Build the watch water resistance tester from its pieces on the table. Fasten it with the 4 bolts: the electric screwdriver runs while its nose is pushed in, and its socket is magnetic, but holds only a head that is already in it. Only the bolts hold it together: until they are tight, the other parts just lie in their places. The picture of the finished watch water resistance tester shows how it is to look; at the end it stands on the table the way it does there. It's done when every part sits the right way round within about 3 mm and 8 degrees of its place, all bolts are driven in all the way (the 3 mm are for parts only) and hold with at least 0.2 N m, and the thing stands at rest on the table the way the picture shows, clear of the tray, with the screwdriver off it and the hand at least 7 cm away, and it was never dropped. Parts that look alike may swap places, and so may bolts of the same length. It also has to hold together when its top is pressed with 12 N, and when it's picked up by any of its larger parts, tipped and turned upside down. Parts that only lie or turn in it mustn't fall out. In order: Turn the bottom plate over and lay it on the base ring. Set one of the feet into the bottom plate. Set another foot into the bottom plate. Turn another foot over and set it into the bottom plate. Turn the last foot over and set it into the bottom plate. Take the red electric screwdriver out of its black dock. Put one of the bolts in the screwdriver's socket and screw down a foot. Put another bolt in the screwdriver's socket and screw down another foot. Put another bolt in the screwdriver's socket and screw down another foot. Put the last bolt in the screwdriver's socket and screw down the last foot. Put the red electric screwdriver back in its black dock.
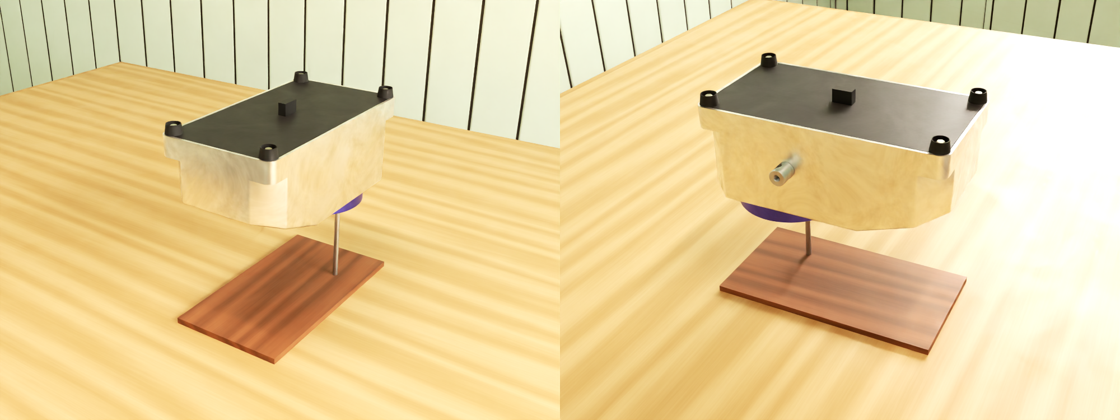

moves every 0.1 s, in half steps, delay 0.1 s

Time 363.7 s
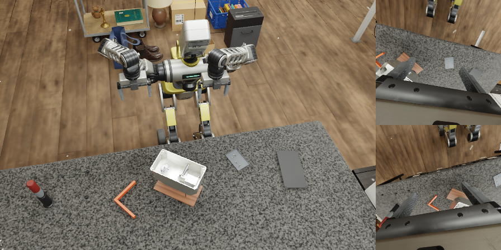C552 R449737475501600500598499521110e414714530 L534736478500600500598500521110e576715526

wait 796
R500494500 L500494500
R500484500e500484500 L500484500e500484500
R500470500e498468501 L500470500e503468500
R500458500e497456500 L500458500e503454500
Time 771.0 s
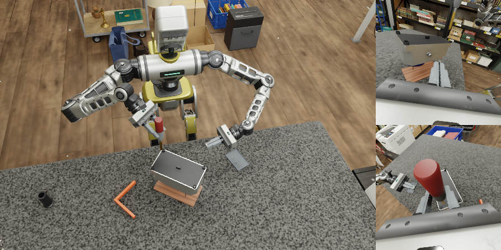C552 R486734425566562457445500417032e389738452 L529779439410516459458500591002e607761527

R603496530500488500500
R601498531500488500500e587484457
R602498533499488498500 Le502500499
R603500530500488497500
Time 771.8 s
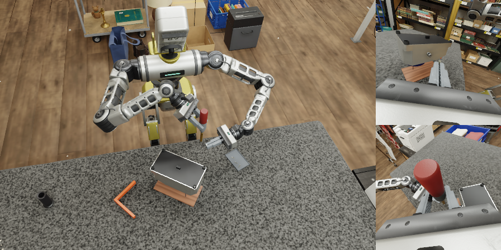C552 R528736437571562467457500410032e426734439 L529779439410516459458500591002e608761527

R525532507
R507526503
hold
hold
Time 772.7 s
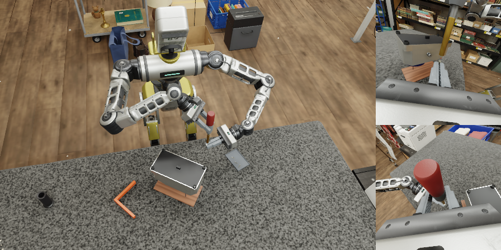C552 R532741438572561467458500409032e429736439 L529779439410516459458500591002e608761527

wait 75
R498502501
R496514501
R496522501
R497518500
R500510500 L500498500
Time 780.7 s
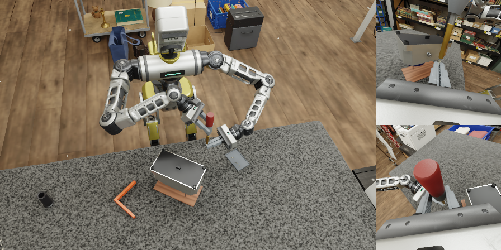C552 R531745438572561467458500409032e427739440 L529779439410516459458500591002e608761527

R500506500
R498504501500496500500 L500500500500504500500
R500504503500480500500 L500498500500518500500
R501502502500466500500 L499498498500532500500
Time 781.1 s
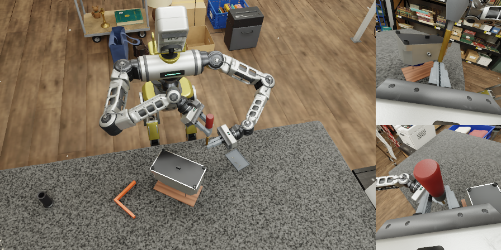C552 R531746438573561469460500408032e426740440 L529780439409516461461500592002e607761525

R500502500501462502500 L499498498500538500500
R500502503501462502500 L498496501498540501500
R500502503502462499500 L500496500498540501500
R500502503500460500500 L500498500500538500500
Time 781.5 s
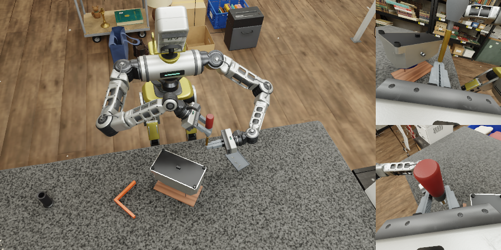C552 R531746439578561490487500401032e423742440 L529779439402516489488500599002e602764512

R500502503501460502500 L500498500500538500500
R500500503501468502500 L500496500500532500500
R501502502500490500500 L500498500501510502500
R500502500500508500500 L500498500501490502500
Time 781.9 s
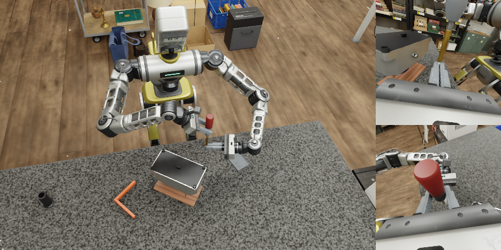C552 R531746439578561509512500401032e424744440 L529779439402517513513500599002e597765503

R501500502500510500500
L500496500498496501500
hold
hold
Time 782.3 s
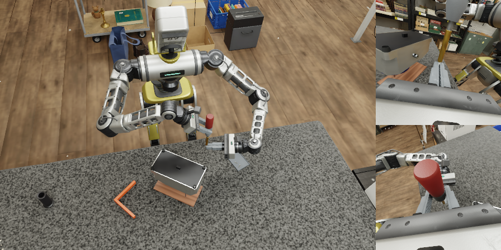C552 R531746439579561505507500400032e423744440 L529779439402516507507500600002e598765505

Re511520502 Le483536507
hold
L500500500
hold
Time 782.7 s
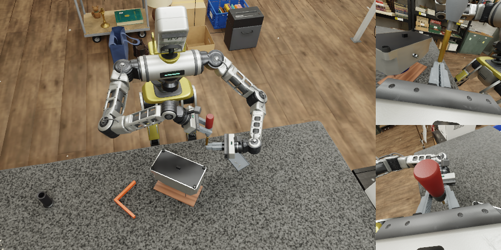C552 R531746439579561505507500400032e425746441 L529779439402517507507500600002e596769506

hold
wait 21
R500496500
R500488500
R500482500
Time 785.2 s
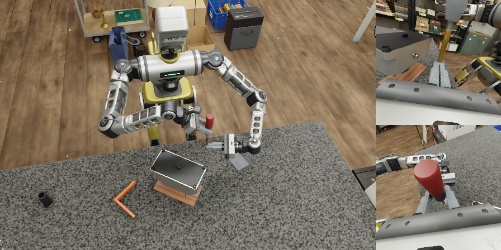C552 R531745439579562505507500400032e425746441 L529779439402516507507501600002e596769506

R500478500
R500484500
hold
hold
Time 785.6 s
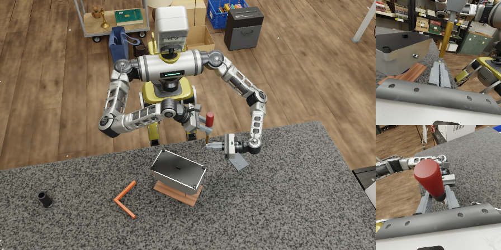C552 R531742439579562505507500400032e425744440 L529779439402516507507500600002e596769506

hold
hold
hold
R498498501
hold
hold
R500498500
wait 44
R500502500
R500510500
R500514500
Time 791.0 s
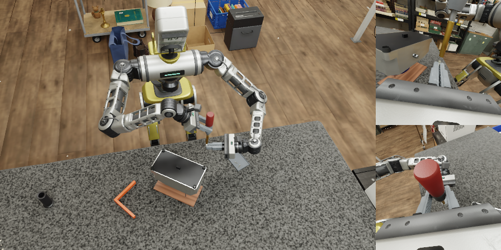C552 R531743439579561505507500400032e425745440 L529779439402516507507500600002e596769506

R500512500
R500508500
R500506500
R500504500500506500500 L500500500500494500500
